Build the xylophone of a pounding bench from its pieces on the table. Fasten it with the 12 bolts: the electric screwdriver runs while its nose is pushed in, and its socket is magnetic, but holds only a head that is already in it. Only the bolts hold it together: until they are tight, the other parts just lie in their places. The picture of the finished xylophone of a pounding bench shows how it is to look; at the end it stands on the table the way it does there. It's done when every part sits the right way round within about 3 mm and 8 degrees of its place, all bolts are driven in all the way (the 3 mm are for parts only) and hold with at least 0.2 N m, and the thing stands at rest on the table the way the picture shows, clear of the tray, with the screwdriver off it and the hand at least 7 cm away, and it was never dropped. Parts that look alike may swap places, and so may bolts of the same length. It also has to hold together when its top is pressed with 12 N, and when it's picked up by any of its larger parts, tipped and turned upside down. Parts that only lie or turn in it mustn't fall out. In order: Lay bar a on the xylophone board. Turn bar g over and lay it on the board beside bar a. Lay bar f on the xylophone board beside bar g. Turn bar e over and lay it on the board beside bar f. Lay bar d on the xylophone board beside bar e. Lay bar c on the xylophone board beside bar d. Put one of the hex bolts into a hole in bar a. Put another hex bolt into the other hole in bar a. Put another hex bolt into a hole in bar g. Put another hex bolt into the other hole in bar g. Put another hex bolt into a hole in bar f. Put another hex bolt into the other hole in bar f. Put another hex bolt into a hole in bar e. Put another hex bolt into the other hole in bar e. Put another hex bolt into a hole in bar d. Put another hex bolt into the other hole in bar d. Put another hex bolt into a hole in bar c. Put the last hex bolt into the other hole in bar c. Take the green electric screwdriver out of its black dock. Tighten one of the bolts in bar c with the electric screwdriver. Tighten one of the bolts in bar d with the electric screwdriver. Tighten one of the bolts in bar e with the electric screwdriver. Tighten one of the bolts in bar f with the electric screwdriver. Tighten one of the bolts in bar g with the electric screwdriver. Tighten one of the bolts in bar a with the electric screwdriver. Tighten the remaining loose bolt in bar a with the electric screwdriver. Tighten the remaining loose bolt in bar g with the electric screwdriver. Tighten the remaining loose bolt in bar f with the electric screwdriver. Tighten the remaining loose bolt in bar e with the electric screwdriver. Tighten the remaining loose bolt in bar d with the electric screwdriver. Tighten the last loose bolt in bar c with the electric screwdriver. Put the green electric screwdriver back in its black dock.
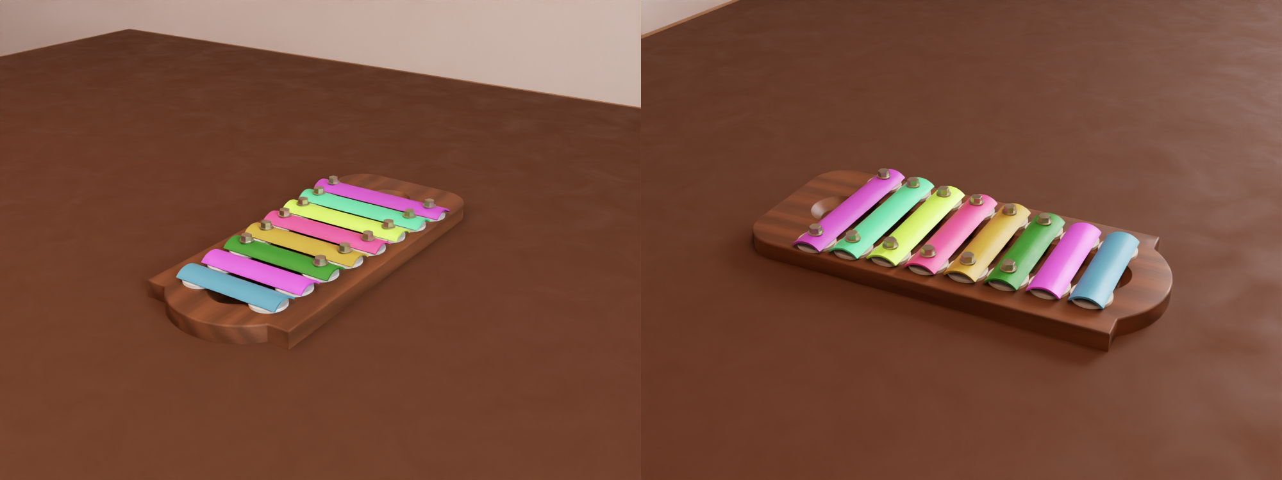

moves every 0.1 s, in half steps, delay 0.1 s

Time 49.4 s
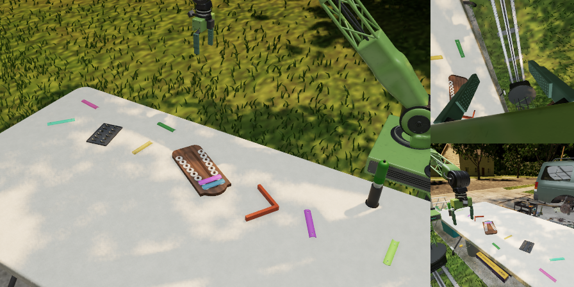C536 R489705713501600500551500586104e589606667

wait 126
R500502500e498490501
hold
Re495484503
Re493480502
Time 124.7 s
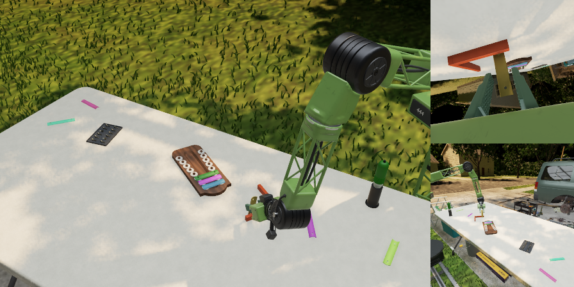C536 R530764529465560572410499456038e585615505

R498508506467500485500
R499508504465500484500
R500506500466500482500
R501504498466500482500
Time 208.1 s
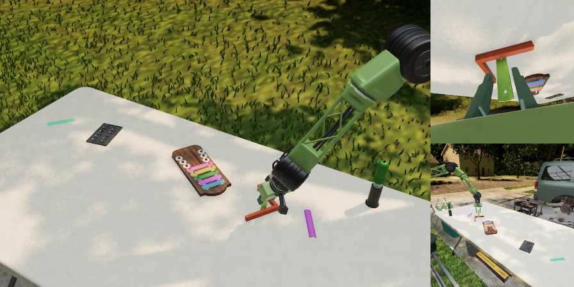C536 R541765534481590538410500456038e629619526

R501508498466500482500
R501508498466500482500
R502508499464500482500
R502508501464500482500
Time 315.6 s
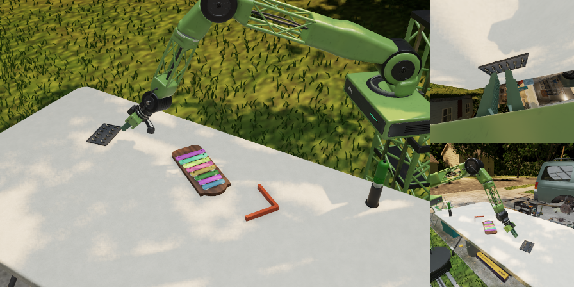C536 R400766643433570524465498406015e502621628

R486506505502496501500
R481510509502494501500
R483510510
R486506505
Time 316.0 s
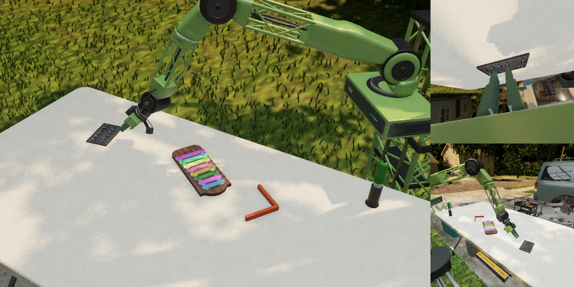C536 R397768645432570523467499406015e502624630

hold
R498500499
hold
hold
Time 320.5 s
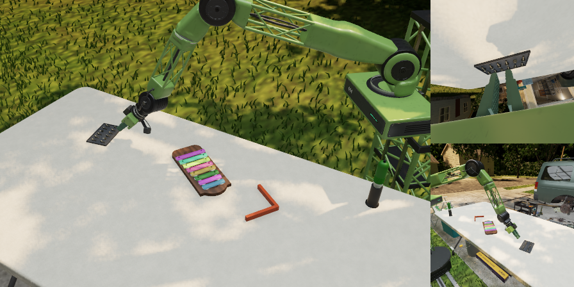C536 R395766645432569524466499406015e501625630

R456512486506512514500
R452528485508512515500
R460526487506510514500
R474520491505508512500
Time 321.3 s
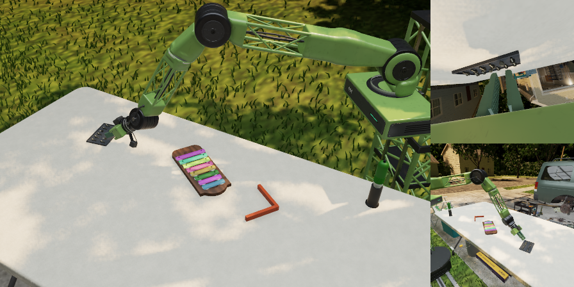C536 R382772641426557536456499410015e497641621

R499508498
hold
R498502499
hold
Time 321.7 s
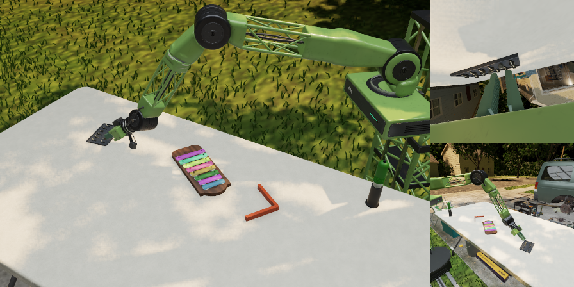C536 R382773641426557536456499410015e497642621

hold
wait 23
R495502503500494500500
R491506504500488500500
R488508505500486500500
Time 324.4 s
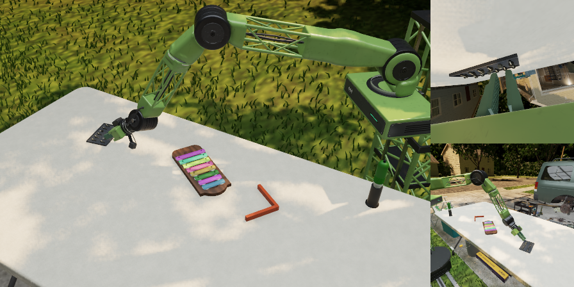C536 R381773641425557534459499409015e497643622

R488506505500486500500
R488508505500488500500
R490508506
R493510502
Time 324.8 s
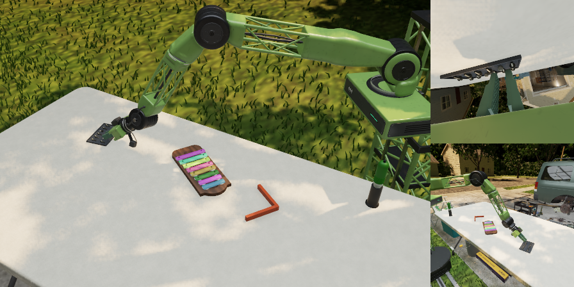C536 R379775642422557527467500406015e497644625

R497508503
R498508501
R498506501
hold
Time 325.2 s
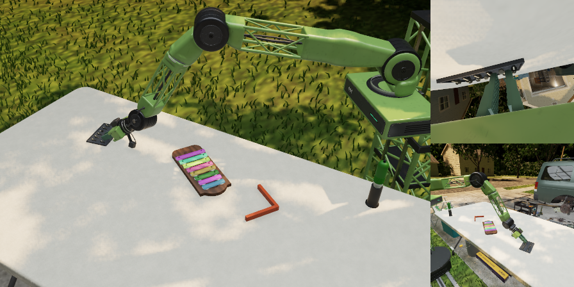C536 R377777642422557527467500406015e496647626

hold
R500500500
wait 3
R500500500500498500486
hold
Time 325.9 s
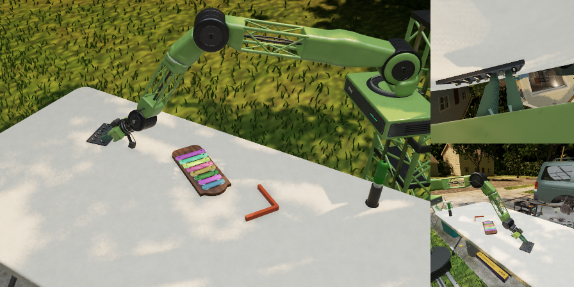C536 R377777642422557527467499405015e496647626

hold
hold
hold
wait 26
R500496500
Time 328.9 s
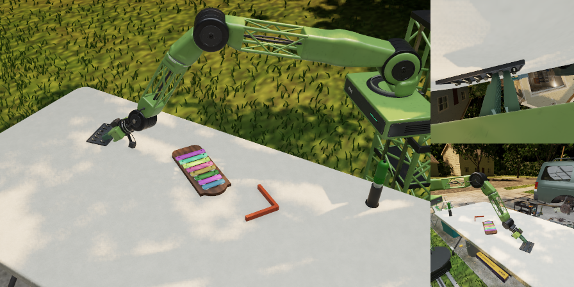C536 R377777643422557526468500405008e496647626

R503480497
R512460493496502499500
R531446484488502492500
R551446475481502484500
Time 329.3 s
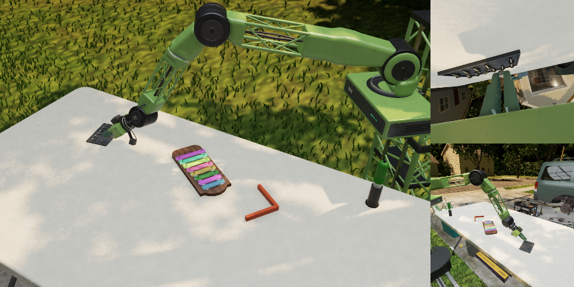C536 R381769641423559524467496406008e498637626

R574462464479502478500
R591482455478502475500
R596494452476504473500
R596500452477504471500
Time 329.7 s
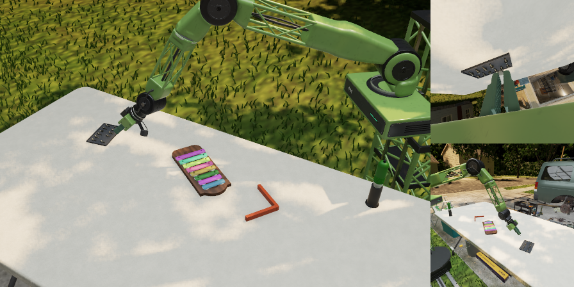C536 R399764631435574515464486408008e503618624

R594506451479504471500
R594506451479506471500
R599506451479506471500
R599502449481506472500
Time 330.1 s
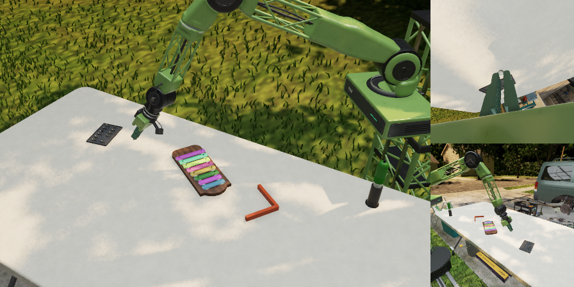C536 R420765620451587504457480412008e508608621

R598502452483506472500
R598502454483506472500
R600502455483508470500
R605502452484508469500
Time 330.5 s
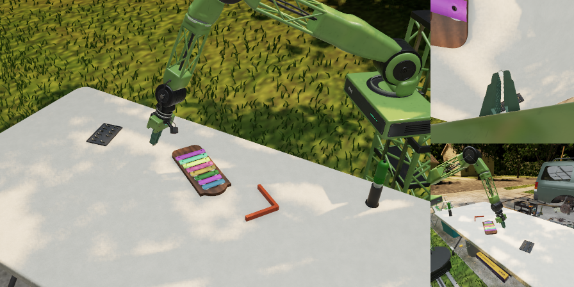C536 R441765610470595494448478418008e511600617

R606504453486508469500
R604504454486508469500
R604504454486508469500
R603504456488508468500
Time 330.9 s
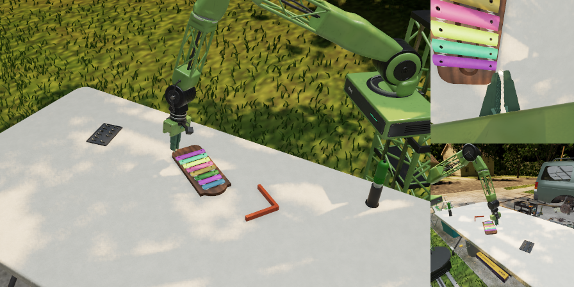C536 R464766599490598485438482423008e514595613

R603504456491508466500
R602504455491508466500
R593506457490508468500
R582508460492506471500
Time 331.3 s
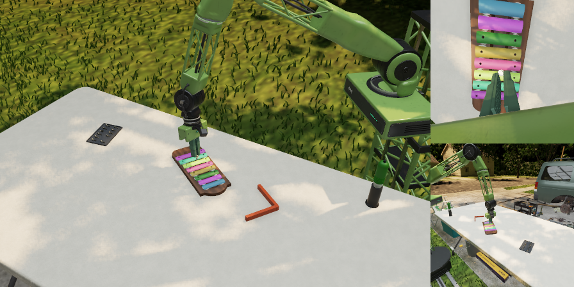C536 R483766591510597479431491428008e515594610

R564510470496504476500
R548512478499504481500
R531514484499502489500
R519514491
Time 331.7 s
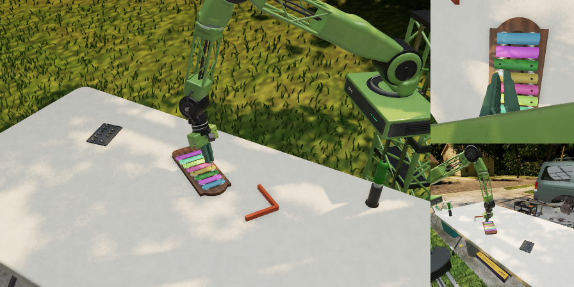C536 R497769584525594476428501431008e514598605

R512512495
R508510494
R505506495
R503502497
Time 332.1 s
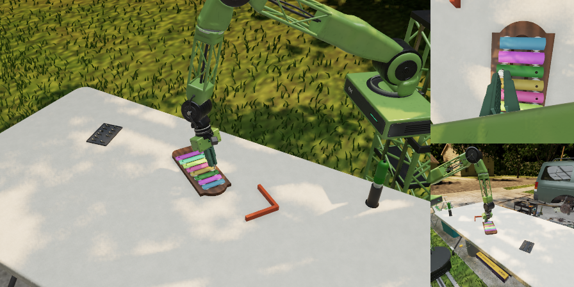C536 R499771583525594475428501431008e513599604

R501502498
hold
hold
hold
hold
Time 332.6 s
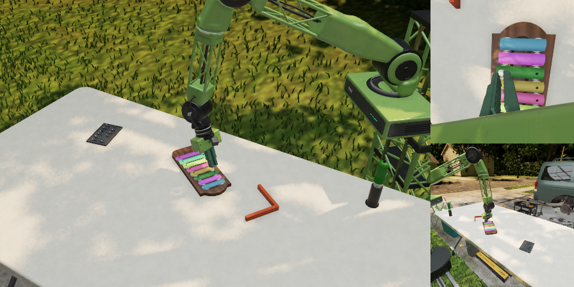C536 R499772583525594475428501431008e513599603

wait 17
R500502500
R500504500
R500506500
R500508500
R499510502
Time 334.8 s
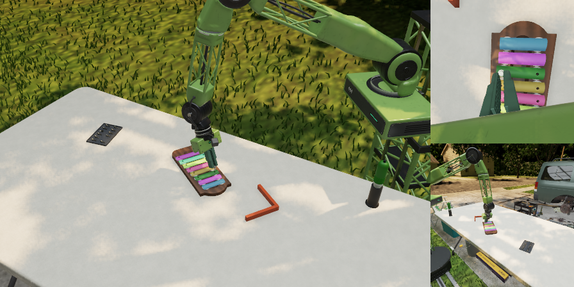C536 R499773583525594475428501431008e512601603

R499508502
R499506502
R498504501
hold
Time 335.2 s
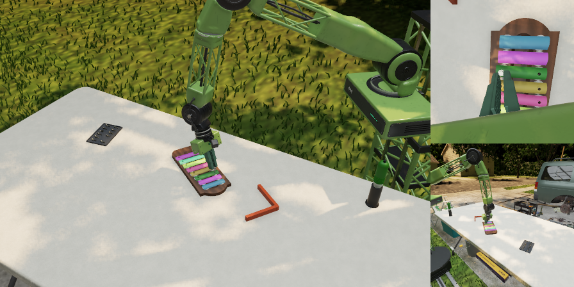C536 R499774583525594475428501431008e512602604

R498502499
R499502498
R499502496
R503502497
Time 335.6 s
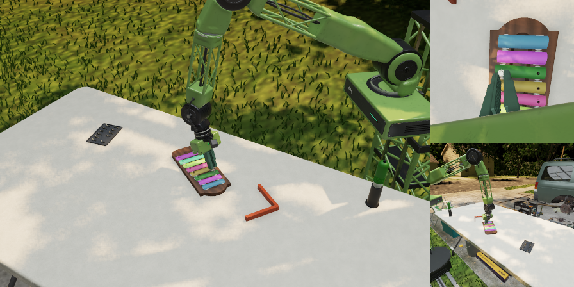C536 R498774583525594475428501431008e512602603

R504502499
R506502502
R503502503
hold
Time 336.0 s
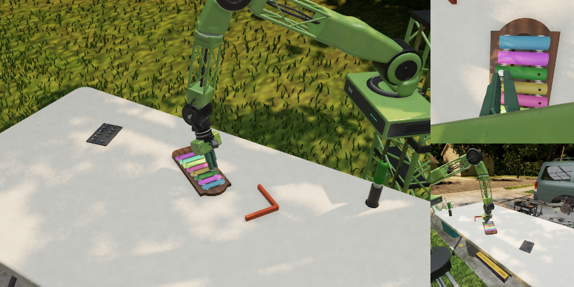C536 R499775583525594475428501431008e512602603

R498500501
R496500501
R496500499
R499500498
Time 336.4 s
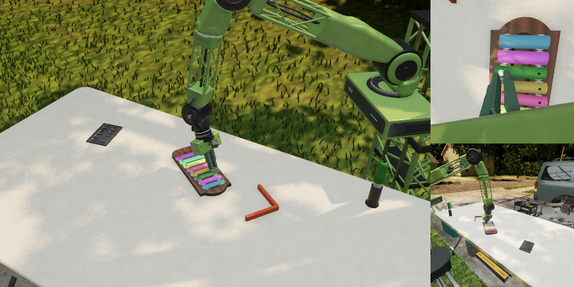C536 R499775583525594475428501431008e512602604

R499500498
R499502498
R500506500
R500506500
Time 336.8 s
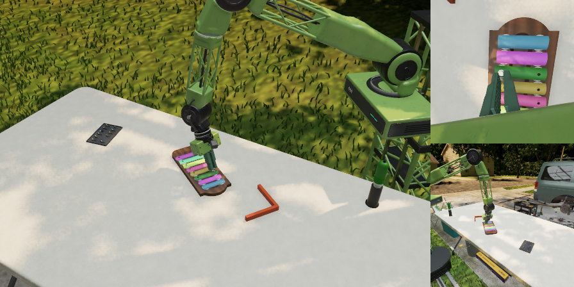C536 R499775583525594476428501431008e511603603

R500506500
R500506500
R500504500
R500502500
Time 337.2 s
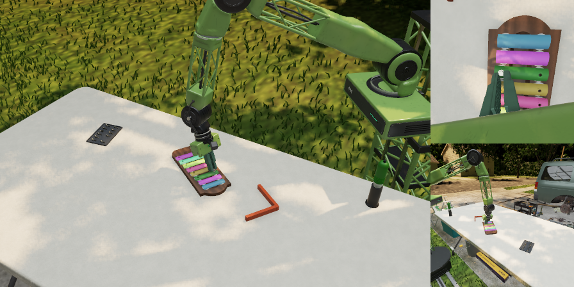C536 R499776583525594475428501431008e511604603

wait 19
R500502500500500500514
R500502500500500500506
hold
hold
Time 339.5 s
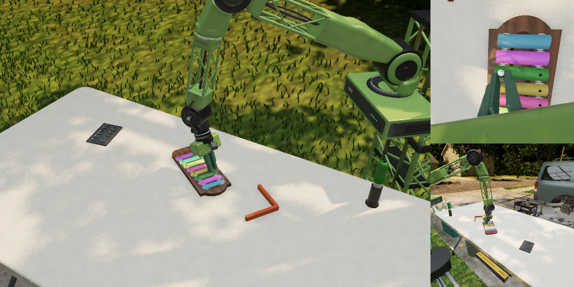C536 R499777583525594475428501430014e511604603

hold
hold
hold
hold
hold
